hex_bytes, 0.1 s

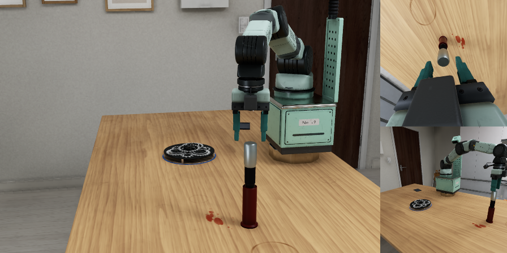R 152 335 1141, 0 100 0, -99 0 14, 58. Camera 594, 0 26 97, 100 2 0

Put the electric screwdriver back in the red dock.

8018017D3800800800615
